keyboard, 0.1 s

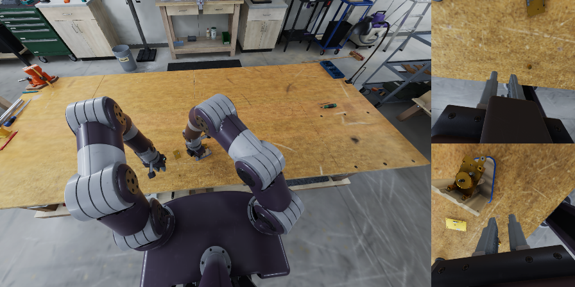R -101 723 380, 1 100 3, 75 1 -66, 22. L -295 731 308, 0 100 0, 100 0 3, 22. Base. Camera 853, 0 84 54, 100 0 0

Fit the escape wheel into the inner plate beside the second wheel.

R> a1 f10 s13 L> a1 r1 q1
